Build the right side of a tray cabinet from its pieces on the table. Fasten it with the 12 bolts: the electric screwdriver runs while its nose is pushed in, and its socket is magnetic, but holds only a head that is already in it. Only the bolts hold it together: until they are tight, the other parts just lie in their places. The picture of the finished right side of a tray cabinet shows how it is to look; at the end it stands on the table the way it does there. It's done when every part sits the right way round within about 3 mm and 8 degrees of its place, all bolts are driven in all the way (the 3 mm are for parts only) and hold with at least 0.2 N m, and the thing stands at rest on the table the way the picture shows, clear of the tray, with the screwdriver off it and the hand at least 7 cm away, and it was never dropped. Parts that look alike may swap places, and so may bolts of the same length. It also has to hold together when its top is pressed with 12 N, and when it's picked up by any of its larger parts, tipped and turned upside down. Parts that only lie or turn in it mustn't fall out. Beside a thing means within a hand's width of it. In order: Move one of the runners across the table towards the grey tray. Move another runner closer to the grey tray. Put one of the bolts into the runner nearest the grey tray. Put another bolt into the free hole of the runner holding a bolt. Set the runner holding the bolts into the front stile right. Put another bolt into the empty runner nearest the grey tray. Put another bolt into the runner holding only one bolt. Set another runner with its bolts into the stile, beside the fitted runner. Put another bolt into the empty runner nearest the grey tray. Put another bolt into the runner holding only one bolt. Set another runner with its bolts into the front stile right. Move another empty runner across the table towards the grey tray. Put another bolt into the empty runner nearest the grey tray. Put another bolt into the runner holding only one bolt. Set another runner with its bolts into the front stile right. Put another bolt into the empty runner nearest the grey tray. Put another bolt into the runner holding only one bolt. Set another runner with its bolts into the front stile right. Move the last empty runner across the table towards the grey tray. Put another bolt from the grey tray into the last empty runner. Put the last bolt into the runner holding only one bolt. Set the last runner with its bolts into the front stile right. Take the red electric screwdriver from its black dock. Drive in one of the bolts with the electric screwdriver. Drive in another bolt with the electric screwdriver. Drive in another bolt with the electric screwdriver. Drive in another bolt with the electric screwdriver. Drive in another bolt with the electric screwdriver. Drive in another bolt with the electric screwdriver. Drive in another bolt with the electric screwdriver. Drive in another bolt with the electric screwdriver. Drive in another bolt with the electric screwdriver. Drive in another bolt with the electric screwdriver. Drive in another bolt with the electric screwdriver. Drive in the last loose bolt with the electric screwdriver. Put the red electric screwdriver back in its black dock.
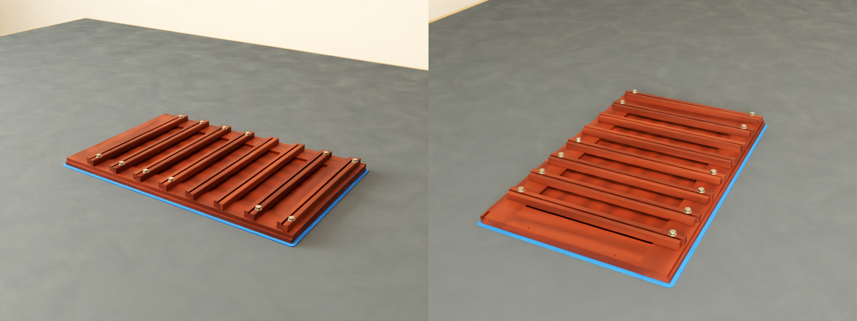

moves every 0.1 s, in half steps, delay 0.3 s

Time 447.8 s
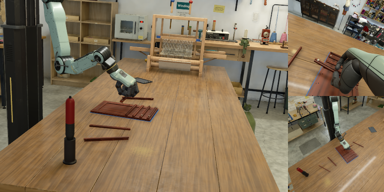C516 R488629670508597524595500469000t523543629i524570631m508554576r487552567e395601718

R491530479493494490500
R495532486496496493500
R497532494
R500522500
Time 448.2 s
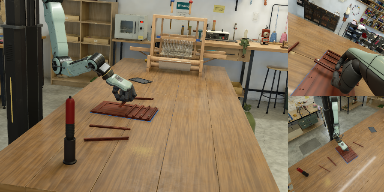C516 R486634663515597519596490474000t523543629i524570631m508554576r487552567e391602718

hold
hold
R500500500
hold
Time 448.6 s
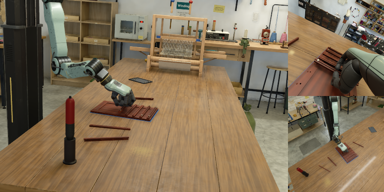C516 R485640662517597518596488476000t523543629i524570631m508554576r487552567e390602719

hold
hold
hold
hold
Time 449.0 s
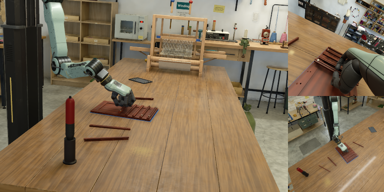C516 R485640662517597518596488476000t523543629i524570631m508554576r487552567e390602719

hold
hold
hold
hold
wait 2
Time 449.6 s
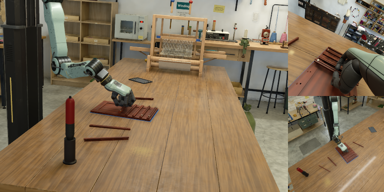C516 R485640662517597518596488476000t523543629i524570631m508554576r487552567e390602719

hold
hold
hold
hold
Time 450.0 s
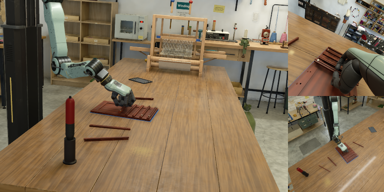C516 R485640662517597518596488476000t523543629i524570631m508554576r487552567e390602719

hold
hold
hold
hold
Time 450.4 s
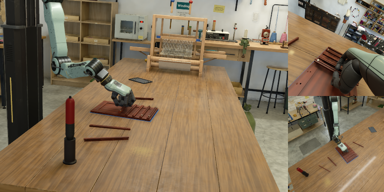C516 R485640662517597518596488476000t523543629i524570631m508554576r487552567e390602719

R500502500497500500500
R499504501
R499506501497500500500
hold
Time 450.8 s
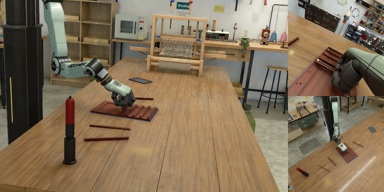C516 R485640662517597518596488476000t523543629i524570631m508554576r487552567e390602719

hold
hold
hold
hold
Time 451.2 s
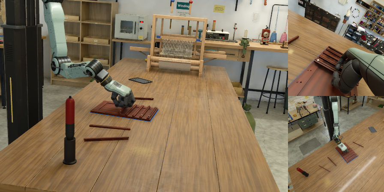C516 R485641662517597516596487476000t523543629i524570631m508554576r487552567e389603720

hold
hold
hold
hold
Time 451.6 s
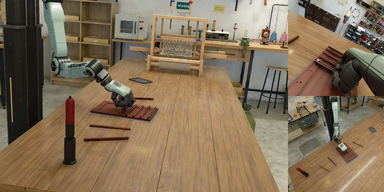C516 R485641662517597516596487476000t523543629i524570631m508554576r487552567e389603720

hold
hold
hold
hold
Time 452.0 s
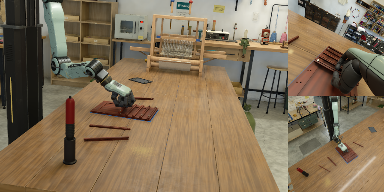C516 R485641662517597516596487476000t523543629i524570631m508554576r487552567e389603720

hold
hold
hold
R500506500
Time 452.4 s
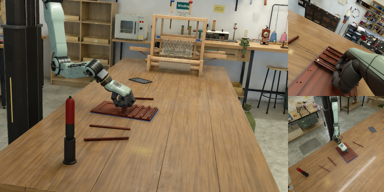C516 R485641662517597516596487476000t523543629i524570631m508554576r487552567e389603720

R500512500
R500512500
Rt500507497
Ri501495498
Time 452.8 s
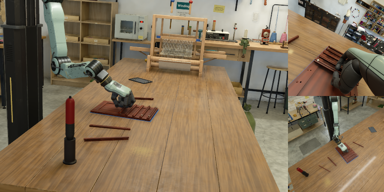C516 R485642662517597516596487476000t523543629i524570631m508554576r487552567e389603720

hold
Ri501495498
hold
Rt500505498
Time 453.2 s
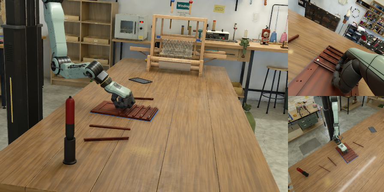C516 R485643662517597516596487476000t523545628i525568629m508554576r487552567e389603720

Rt501505498i500498500
hold
hold
Rt500506498
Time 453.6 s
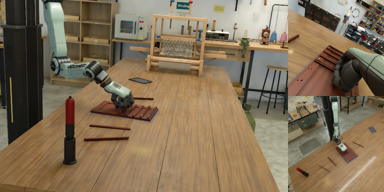C516 R485643662517597516596487476000t522547627i526563627m508554576r487552567e389603720

hold
hold
hold
hold
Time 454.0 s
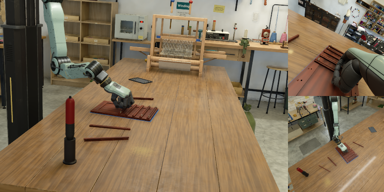C516 R485643662517597516596487476000t522547627i526562628m508554576r487552567e389603720

hold
hold
hold
hold
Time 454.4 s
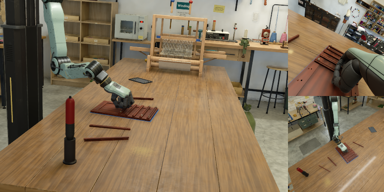C516 R485642662517597516596487476000t522548628i526562628m508554576r487552567e389603720

hold
hold
hold
hold
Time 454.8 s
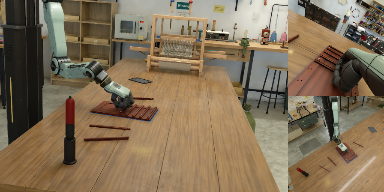C516 R485642662517597516596487476000t522548628i526562628m508554576r487552567e389603720

hold
hold
hold
hold
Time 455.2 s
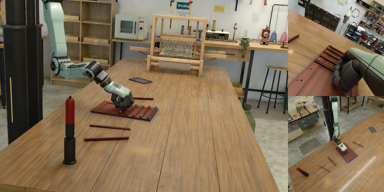C516 R485642662517597516596487476000t522548628i526562628m508554576r487552567e389603720

R504500502
R504496504503500500500
R504490507504500499500t501506498i500498500
R503490506
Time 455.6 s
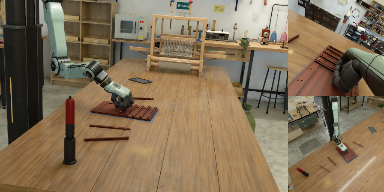C516 R485642662517597516596487476000t522548628i526562628m508554576r487552567e389603720

Ri500497499
Rt501505498i501496499
hold
hold
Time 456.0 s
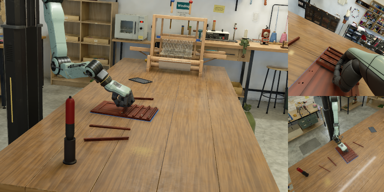C516 R485641663517597518596487476000t522550628i525563629m508554576r487552567e389603720

Rt501506497i500496498
Ri500495498
hold
hold
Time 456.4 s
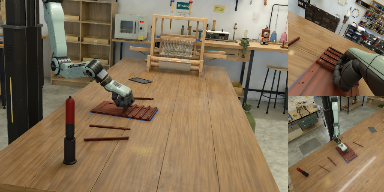C516 R485641663517597518596487476000t522550628i526562629m508554576r487552567e389603720

hold
hold
hold
hold
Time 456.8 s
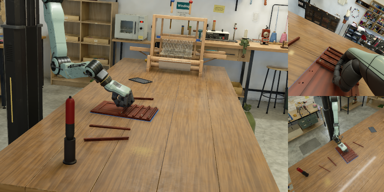C516 R485641663517597518596487476000t522550628i525562630m508554576r487552567e389603720

hold
hold
Rt501506497
hold
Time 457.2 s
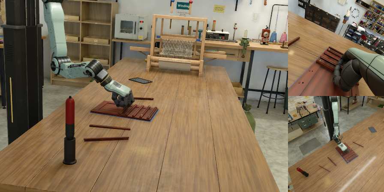C516 R485641663517597518596487476000t522550628i525562630m508554576r487552567e389603720

hold
hold
Rt501506497
R500498500
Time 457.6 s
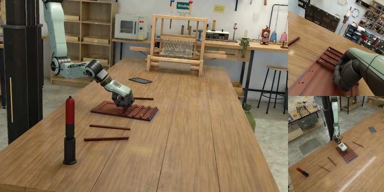C516 R485641663517597518596487476000t522550628i525562630m508554576r487552567e389603720

R500490500t501504497i500498498m500500502r500499503
R500476500t501501499i500500499m500500507r500497507
R500460500t500495500i499506501m500499512r500498507
R500450500t500497500i499503501r500497509
